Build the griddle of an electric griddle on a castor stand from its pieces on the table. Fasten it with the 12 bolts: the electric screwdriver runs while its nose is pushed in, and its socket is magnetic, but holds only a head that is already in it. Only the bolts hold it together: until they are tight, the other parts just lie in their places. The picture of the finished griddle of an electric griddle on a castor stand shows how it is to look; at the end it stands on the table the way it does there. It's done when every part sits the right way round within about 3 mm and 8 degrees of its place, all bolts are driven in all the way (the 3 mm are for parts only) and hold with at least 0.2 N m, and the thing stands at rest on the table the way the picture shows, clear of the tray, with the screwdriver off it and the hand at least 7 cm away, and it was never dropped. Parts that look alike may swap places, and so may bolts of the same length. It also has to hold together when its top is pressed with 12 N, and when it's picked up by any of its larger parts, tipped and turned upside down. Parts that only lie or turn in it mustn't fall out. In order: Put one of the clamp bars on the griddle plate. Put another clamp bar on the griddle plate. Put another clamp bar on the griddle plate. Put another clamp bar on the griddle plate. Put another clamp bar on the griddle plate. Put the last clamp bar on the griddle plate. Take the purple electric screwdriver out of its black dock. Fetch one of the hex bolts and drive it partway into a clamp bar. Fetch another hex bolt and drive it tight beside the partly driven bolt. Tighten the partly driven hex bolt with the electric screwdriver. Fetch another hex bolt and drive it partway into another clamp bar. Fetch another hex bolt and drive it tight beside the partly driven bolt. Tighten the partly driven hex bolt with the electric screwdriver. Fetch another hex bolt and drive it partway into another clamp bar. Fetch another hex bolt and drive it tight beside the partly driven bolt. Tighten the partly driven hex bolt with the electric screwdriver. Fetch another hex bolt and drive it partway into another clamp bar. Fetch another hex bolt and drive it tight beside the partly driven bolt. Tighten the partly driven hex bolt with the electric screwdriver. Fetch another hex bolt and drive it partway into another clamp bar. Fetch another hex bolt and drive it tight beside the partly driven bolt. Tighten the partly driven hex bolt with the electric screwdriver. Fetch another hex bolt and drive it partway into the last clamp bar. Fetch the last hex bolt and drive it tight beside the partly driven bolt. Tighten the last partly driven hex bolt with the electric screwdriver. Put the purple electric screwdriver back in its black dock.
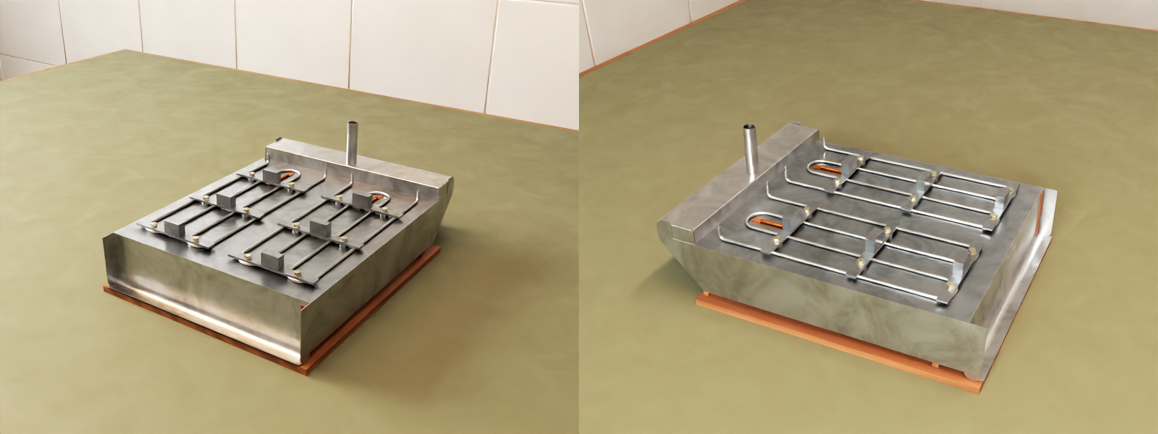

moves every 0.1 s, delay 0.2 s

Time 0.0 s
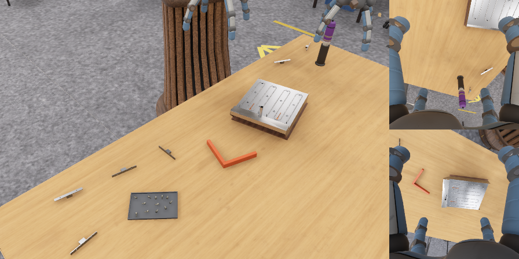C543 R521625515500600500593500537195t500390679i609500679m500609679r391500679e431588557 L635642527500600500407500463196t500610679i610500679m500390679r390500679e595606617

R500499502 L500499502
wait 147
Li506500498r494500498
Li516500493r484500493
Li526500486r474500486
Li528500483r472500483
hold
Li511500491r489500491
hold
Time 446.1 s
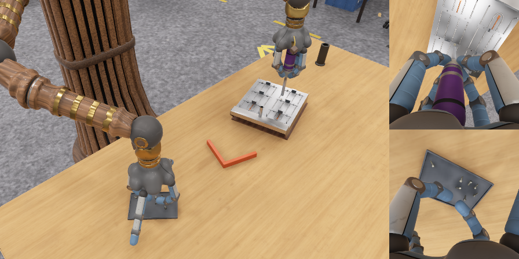C543 R472712396499600500596501471013t500484663i646500658m500516663r354500658e377609427 L587674513504600496418501443019t500520677i521500677m501481677r483500677e564622617

Lt503483490
Lt503483490
Lt503483490
Lt503483490
Lt503483490
Lt503483490
Lt503483490
Lt503483490
Lt503483490
Lt503483490
Lt503483490
Lt503483490
Lt503483490
Lt503483490
Lt503483490
Lt503483490
Lt503483490
Lt503483490
R499501502 Lt503483490
R500504503500499500500 Lt503483490
R500509505500498500500 Lt503483490m502525484
R500512506 Lt503483490
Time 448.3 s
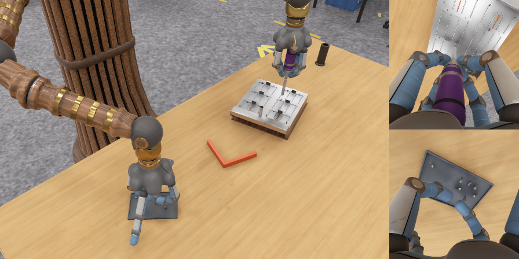C543 R472713396499600500596501472013t500484663i646500658m500516663r354500658e377609427 L588674514503600496418501443019t500520677i521500677m501481677r483500677e564621617

R500512505499499500500 Lt503483490
R500510504e507504502 Lt503483489r519499488
R500507502500499499500 Lt503483489
R499503501 Lt503483490
R498501501500500500500 Lt503483490
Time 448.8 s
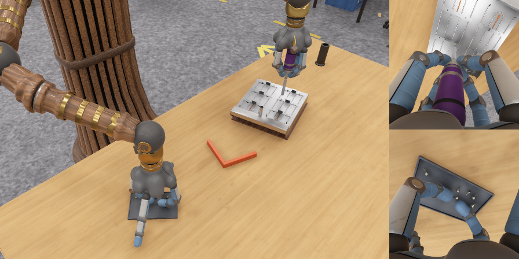C543 R472719399499600500597501474013t500484663i646500658m500516663r354500658e378612428 L588674514503600496418501443019t500520677i521500677m500481677r483500677e564621617

Lt503483490
Lt503483490
Rt500504500m500496500 Lt503483490
Rt500505500m500495500 Lt503483490
Rt500505500m500495500 Lt503483490
Rt500505500m500495500 Lt503483490
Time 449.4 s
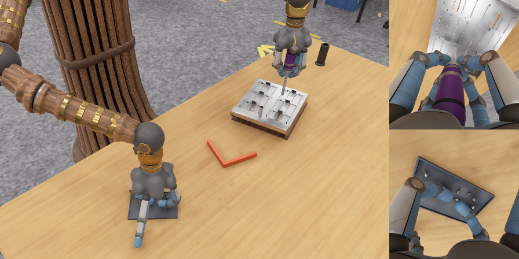C543 R472720399499600500597501474011t500485663i646500658m500515663r354500658e378613428 L588674514503600496418501443019t500520677i521500677m500481677r483500677e564621617

Rt500505500m500495500 Lt503483490
Rt500504500m500495500 Lt503483490
Rt500501499i499500501m500497498 Lt503483490
Rt500502498i494500505m500496497r504500503 Lt503483490
R500498501i492500506m500497497r506500505 Lt503483490
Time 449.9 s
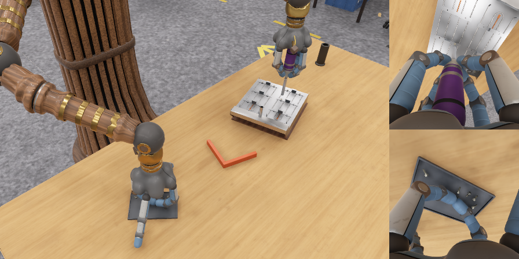C543 R472720399499600500597501474000t500493663i646500658m500508663r354500658e378613428 L588674514503600496418501443019t500520677i521500677m500481677r483500677e564621617

R500496501i492500506m500497498r506500505 Lt503483490
R499492500t500502499i493500505m500498499 Lt503483490
R499488498 Lt503483490
R499486496i496500503 Lt503483490
R499486495 Lt503483490
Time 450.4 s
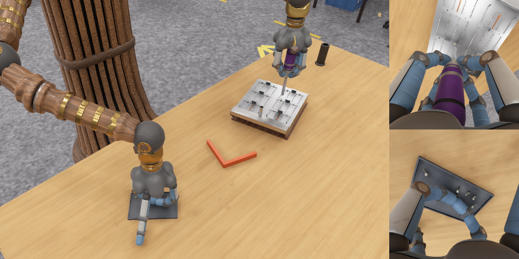C543 R472719399499600500597501474000t500493663i637500664m500507663r364500666e378612428 L588674514503600496418501443019t500520677i521500677m500481677r483500677e564621617

R499489495 Lt503483490r519498489
R499492497 Lt503483490
R499495499 Lt503483490
Lt503483489m502525483
Lt503483489
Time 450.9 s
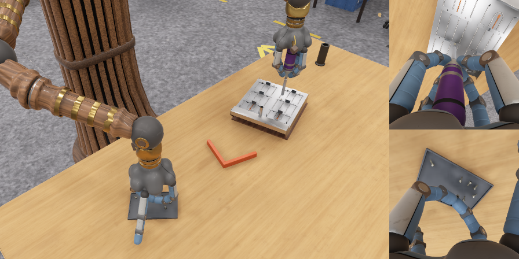C543 R472713396499600500597501474000t500493663i633500667m500508663r364500666e377609427 L588674514503600496418501443019t500520677i521500677m500481677r483500677e564621617

Lt503483489
Lt503483490
Rm500497498 Lt503483490
R498499503500499500500 Lt503483490
R498500507500497500500 Lt503483490
R497501512500494500500e501499500 Lt503483489
R497502517500491500500 Lt503483489
R497503522500488500500 Lt503483489
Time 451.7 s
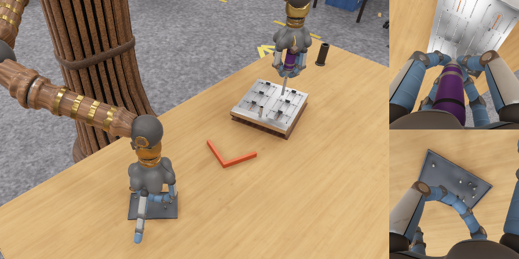C543 R472712397499600500597501476000t500493663i633500667m500508663r364500666e377609427 L588674514503600496418501443019t500520677i521500677m500481677r483500677e564621617

R496505526500487500500 Lt503483490
R496506524500487500500 Lt503483490
R497509519501490500500 Lt503483490
R498511513501494500500e504505501 Lt503483490
R499510506 Lt503483489
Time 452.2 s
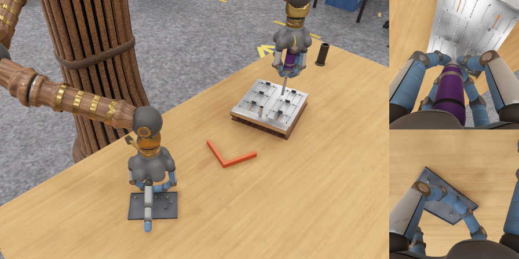C543 R470715408499600499600501498000t500493663i633500667m500508663r364500666e373610427 L588674514503600496418501443019t500520677i521500677m500481677r483500677e564621617

R499506502500499500500 Lt503483489
R499503501 Lt503483489
R499502500 Lt503483490
R500500500 Lt503483490
Lt503483490
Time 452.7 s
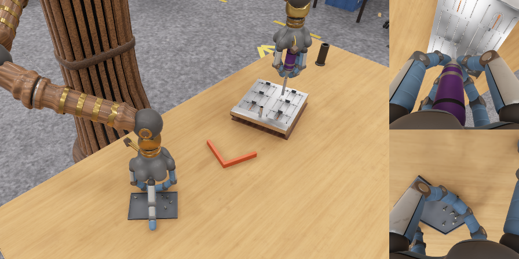C543 R470720412499600500600501504000t500493663i633500667m500508663r364500666e374611428 L588674514503600496418501443019t500520677i521500677m500481677r483500677e564622617

Lt503483489
Lt503483489
Rt500501499m500498498 Lt503483489
Rm500499500r499500499 Lt503483490
Rt500499500m500501500r499500500 Lt503483490i467502478
Lt503483490
R499500501t500498500m500503500 Lt503483489i468502478
Rt500497500m500503500r501500501 Lt503483489
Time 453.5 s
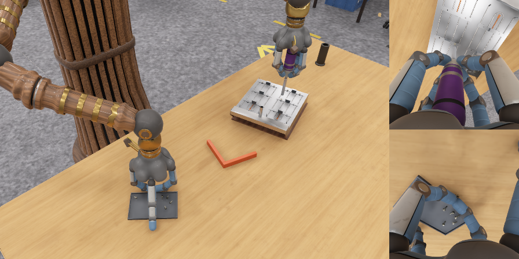C543 R470720412499600500600501504000t500493663i633500667m500508663r365500667e374612428 L588674514503600496418501443019t500520677i521500677m500481677r483500677e564622617

Rt500494500i502500499m500506500 Lt503483489
Rt500493500i508500495m500506500r497500498 Lt503483489
Ri510500492m500505500r496500497 Lt503483489
Ri509500493 Lt503483489
Rr493500494 Lt503483489
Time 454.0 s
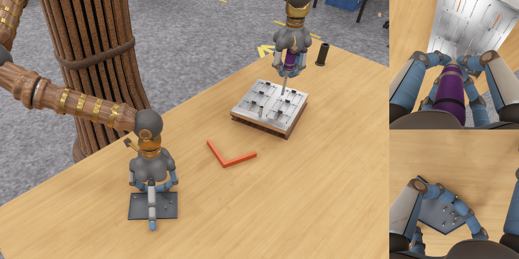C543 R470720412499600500600501504007t500486663i637500665m500513662r364500666e374612428 L588674514503600496418501443019t500520677i521500677m500481677r483500677e564622617

Lt503483489
Rr495500495 Lt503483489
Lt503483489
R499497501r497500497 Lt503483489
R499494501i500500499 Lt503483489
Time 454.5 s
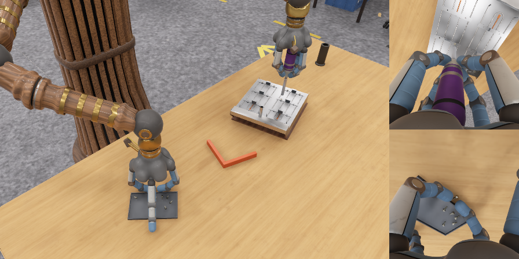C543 R470720412499600500600501504013t500484663i646500658m500516663r356500660e374612428 L588674514503600496418501443019t500520677i521500677m500481677r483500677e564622617

R499491500r495500496 Lt503483489
R499488499i502500498r495500496 Lt503483489
R499486498i503500497r497500497 Lt503483489
R499488497i503500497 Lt503483489
R499492497i505500496 Lt503483489
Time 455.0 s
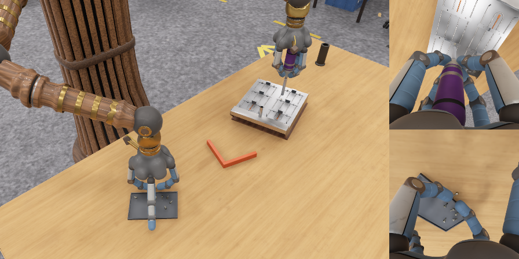C543 R470717411499600500600501504013t500484663i642500661m500516663r354500658e373610427 L588674514503600496418501443019t500520677i521500677m500481677r483500677e564622617

Ri503500497r497500497 Lt503483489
R499498500 Lt503483489
Ri504500496 Lt503483489
Ri505500496 Lt503483489
Lt503483489
